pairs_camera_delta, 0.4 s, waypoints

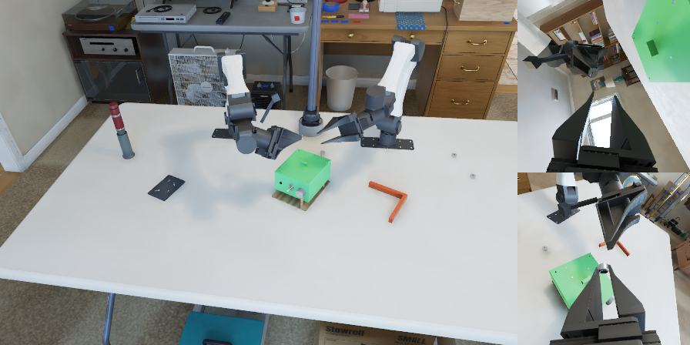R 121 -112 1310, 90 30 31, 30 9 -95, 17. L 201 -111 1320, -86 41 -30, 37 91 18, 32. Camera 979, -5 -77 -64

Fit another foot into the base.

R: position x=-20 y=+20 z=+9 rotation rx=-10.7 ry=-15.5 rz=+13.9 grip=-1 | L: position x=+68 y=+41 z=-1 rotation rx=+4.0 ry=-7.2 rz=-25.3 grip=-1
